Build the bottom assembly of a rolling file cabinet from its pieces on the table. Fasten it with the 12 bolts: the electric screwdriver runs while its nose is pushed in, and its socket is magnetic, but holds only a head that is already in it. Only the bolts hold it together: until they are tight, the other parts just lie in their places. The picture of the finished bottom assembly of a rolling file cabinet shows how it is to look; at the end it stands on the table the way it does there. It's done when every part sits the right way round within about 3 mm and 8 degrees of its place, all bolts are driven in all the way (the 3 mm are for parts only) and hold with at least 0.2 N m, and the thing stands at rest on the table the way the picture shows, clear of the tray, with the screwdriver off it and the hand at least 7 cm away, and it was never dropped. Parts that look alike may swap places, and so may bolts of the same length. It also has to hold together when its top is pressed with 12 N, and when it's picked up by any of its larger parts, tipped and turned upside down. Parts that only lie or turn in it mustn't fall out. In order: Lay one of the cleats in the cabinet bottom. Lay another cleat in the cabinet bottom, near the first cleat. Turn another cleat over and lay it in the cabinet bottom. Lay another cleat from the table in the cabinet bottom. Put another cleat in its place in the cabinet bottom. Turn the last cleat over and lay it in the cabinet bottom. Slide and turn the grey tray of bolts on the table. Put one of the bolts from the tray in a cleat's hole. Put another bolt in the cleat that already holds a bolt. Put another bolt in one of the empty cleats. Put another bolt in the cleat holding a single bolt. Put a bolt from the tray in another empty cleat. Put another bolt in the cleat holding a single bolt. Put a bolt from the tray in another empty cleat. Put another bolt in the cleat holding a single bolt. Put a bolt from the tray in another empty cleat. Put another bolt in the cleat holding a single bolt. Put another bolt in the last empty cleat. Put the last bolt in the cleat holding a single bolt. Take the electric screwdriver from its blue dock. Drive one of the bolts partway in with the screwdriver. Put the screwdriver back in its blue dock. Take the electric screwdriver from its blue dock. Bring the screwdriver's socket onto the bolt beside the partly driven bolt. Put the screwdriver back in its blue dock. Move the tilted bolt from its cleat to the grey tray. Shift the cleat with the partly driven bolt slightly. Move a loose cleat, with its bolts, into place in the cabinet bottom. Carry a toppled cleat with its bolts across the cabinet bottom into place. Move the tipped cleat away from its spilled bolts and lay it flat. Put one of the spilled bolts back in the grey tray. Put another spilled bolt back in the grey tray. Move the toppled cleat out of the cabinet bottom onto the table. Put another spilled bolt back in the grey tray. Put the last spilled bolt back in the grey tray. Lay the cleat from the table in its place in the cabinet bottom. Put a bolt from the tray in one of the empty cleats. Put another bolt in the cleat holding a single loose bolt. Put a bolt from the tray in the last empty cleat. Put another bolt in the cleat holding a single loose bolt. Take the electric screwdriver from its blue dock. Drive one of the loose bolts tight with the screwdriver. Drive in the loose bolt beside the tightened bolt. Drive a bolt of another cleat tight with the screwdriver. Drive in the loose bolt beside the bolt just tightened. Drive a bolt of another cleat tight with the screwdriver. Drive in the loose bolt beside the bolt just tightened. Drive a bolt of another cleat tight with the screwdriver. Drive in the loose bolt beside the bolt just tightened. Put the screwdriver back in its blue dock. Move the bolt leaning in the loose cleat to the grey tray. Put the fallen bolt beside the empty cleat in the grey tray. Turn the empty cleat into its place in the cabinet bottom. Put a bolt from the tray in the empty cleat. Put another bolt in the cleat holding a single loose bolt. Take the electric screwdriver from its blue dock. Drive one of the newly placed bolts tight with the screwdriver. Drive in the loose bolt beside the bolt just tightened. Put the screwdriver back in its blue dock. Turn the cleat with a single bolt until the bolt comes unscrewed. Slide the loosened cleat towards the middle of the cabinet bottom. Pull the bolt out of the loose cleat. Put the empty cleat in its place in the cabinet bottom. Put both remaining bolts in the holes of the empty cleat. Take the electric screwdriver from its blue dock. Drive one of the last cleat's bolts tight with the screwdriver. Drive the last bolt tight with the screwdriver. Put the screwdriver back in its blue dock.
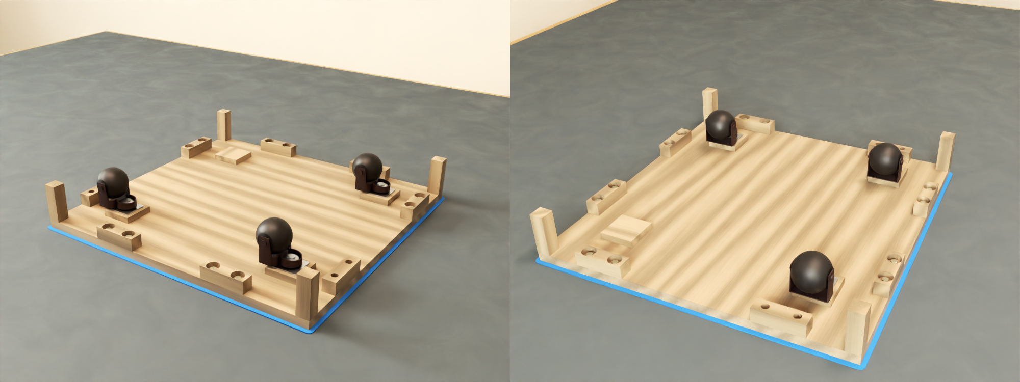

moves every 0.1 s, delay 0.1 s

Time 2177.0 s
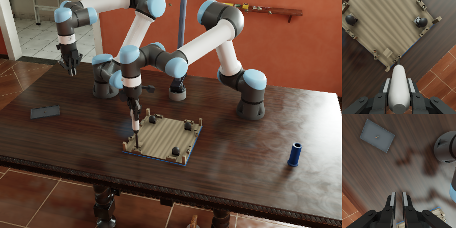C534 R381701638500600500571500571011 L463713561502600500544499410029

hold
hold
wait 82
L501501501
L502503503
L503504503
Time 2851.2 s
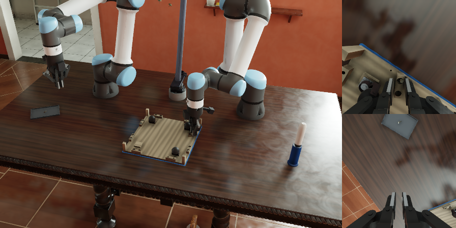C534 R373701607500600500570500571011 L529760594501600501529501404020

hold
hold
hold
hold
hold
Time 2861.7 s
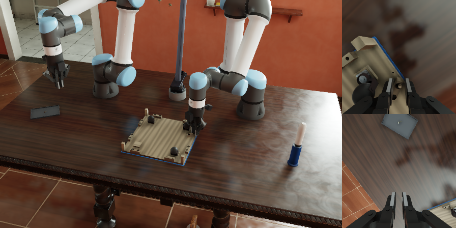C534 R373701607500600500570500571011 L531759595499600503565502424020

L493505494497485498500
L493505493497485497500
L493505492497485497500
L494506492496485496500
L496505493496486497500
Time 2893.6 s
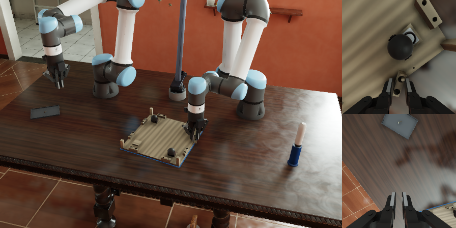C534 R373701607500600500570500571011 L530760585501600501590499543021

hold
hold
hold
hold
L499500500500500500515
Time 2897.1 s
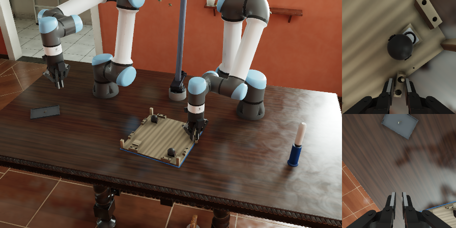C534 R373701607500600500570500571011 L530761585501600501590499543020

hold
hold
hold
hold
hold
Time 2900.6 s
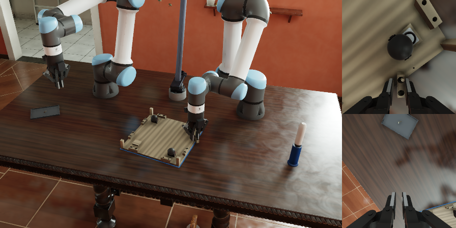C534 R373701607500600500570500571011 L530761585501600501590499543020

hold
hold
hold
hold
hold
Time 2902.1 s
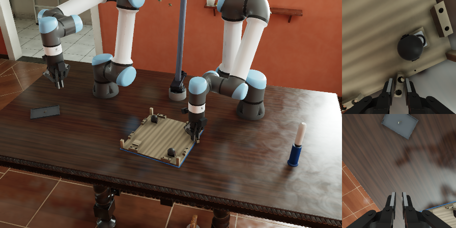C534 R373701607500600500570500571011 L531760585501600501577499564020

L500500500500491500500
L501500500500492500500
L501500499499492500500
L500500499499491500500
L500499500500491500500
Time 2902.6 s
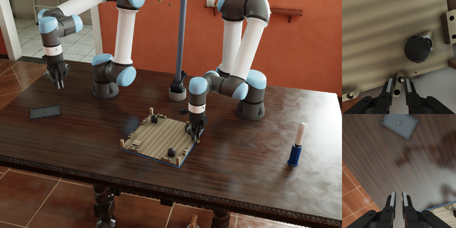C534 R373701607500600500570500571011 L531761585501600500565499576021

L501499500500492500500
L501499500500491500497
L502500500500491500500
L502500501500491500505
L502499501500490500500
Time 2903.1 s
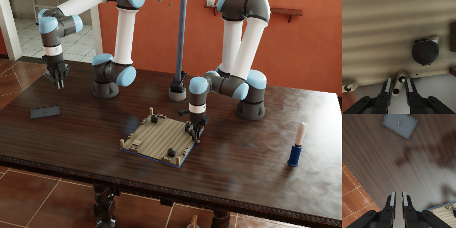C534 R373701607500600500570500571011 L531760585500600500555500584024

L502500502501489499500
L502500502501489499500
L502500502501490500500
L502501502501489500500
L502501502501489499500
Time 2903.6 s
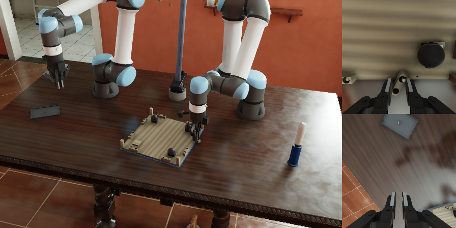C534 R373701607500600500570500571011 L532760586500600500541500591024

L501501502500489499500
L501501502500490499500
L501501502500490500500
L501501501500491500500
hold
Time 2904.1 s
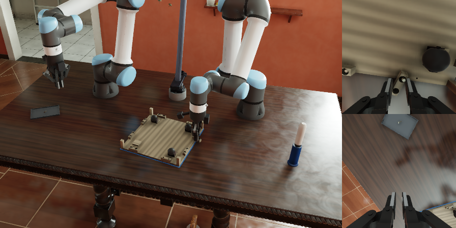C534 R373701607500600500570500571011 L532760586500600500524500597024

hold
hold
hold
hold
hold
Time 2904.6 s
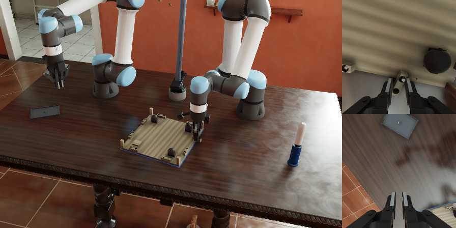C534 R373701607500600500570500571011 L532760586501600500521499598023

hold
hold
hold
hold
hold
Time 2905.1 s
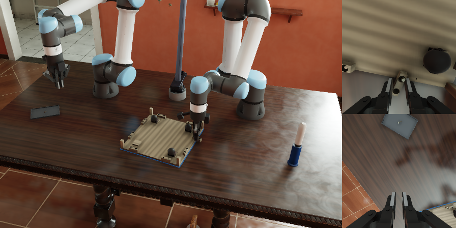C534 R373701607500600500570500571011 L532760586501600500521499598022

hold
hold
hold
hold
hold
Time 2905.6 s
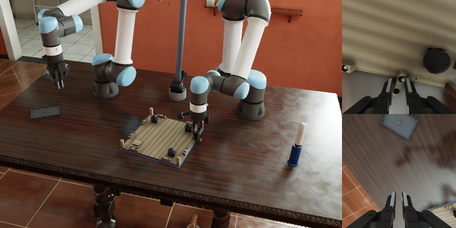C534 R373701607500600500570500571011 L533760586501600500521499598021

hold
L499501500500499500508
hold
hold
hold
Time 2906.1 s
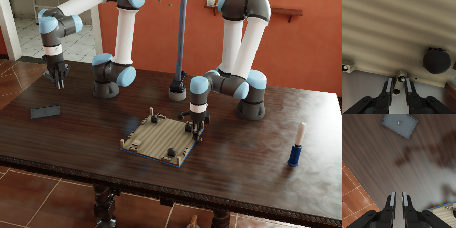C534 R373701607500600500570500571011 L533760586501600501520499598021

L499501500500500501500
hold
hold
hold
hold
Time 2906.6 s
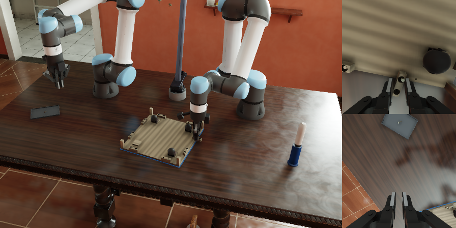C534 R373701607500600500570500571011 L533760586501600501521499598021

hold
hold
hold
hold
L500500499
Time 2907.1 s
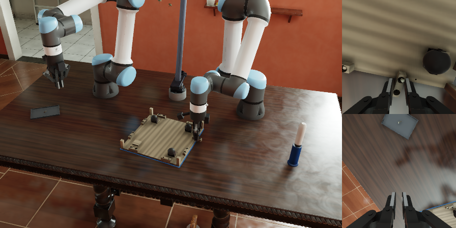C534 R373701607500600500570500571011 L532761586501600501521499598020

hold
hold
hold
L500500499500500500515
hold
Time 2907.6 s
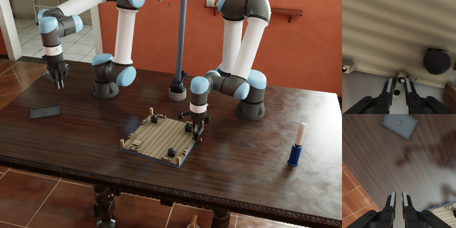C534 R373701607500600500570500571011 L533761586500600501520499598020

L500500500500500500494
hold
hold
hold
hold
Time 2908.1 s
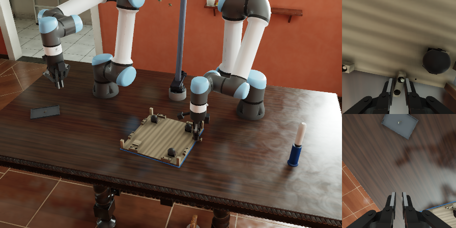C534 R373701607500600500570500571011 L533761586500600501521499598020

hold
hold
hold
hold
hold
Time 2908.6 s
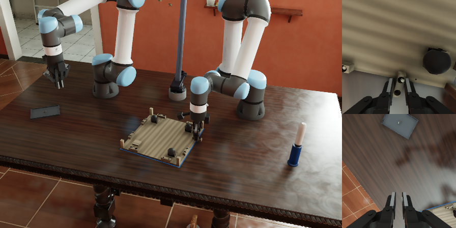C534 R373701607500600500570500571011 L533761586500600501521499598020

hold
hold
hold
hold
hold
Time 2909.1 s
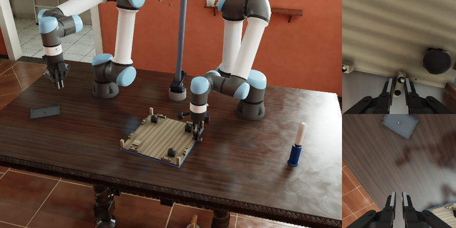C534 R373701607500600500570500571011 L533761586500600501521499598020

hold
L499499500
L499499500500497500500
L500500500500493500500
L500500500500491500500
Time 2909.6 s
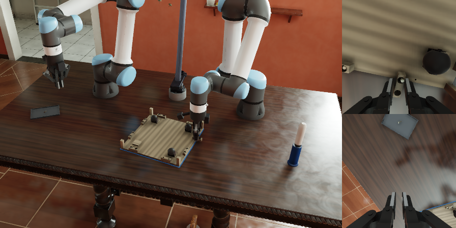C534 R373701607500600500570500571011 L532761587501600501518499598020

L500499500499491500500
L500499500499491500500
L500500501500491500500
L500500501500491500500
L501500501500491500500
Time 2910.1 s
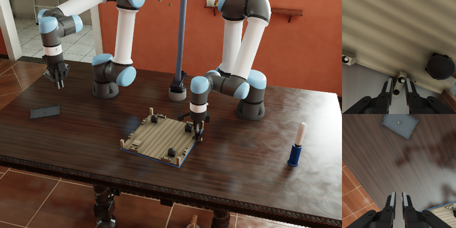C534 R373701607500600500570500571011 L533761587501600500502500600023

L501500501501490500500
L501500501501490500500
L501500502500490500504
L502499502500490500500
L502499502501490499500
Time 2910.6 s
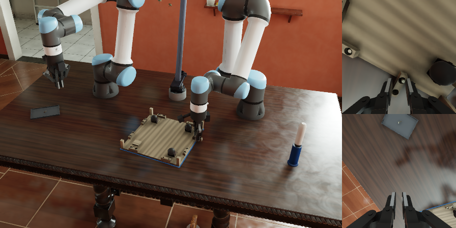C534 R373701607500600500570500571011 L533761587500600500486500599024

L501499501501489499500
L501499501500489500500
L501499501500489500500
L501499501500489499500
L500499501500490500500
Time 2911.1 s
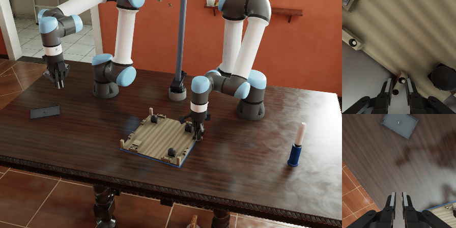C534 R373701607500600500570500571011 L533761587500600500470500596024

L500499501500489500500
L501499501501489500500
L501499501501489500504
L501499501500490500500
hold
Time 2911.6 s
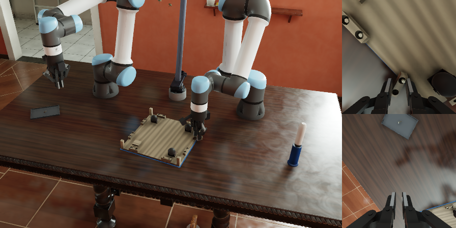C534 R373701607500600500570500571011 L533761588500600500455500589024

hold
hold
hold
hold
hold
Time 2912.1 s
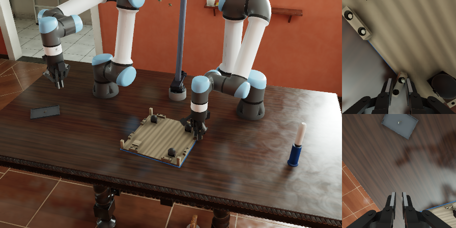C534 R373701607500600500570500571011 L533761588500600500453500588023

hold
hold
hold
hold
hold
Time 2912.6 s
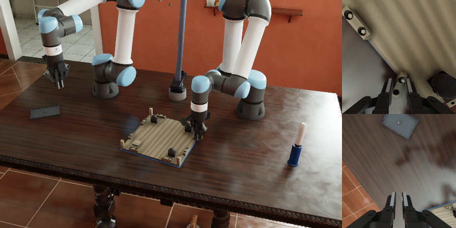C534 R373701607500600500570500571011 L533761588500600500452500588022

hold
hold
hold
L500500500
hold
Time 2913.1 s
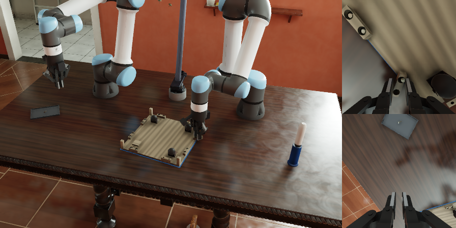C534 R373701607500600500570500571011 L534761588500600500452500588021

hold
hold
hold
hold
hold
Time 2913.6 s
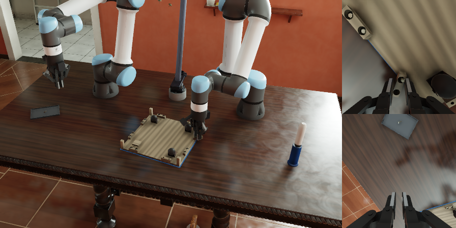C534 R373701607500600500570500571011 L533761588500600500452500588021

L500500500500499500509
hold
hold
hold
hold
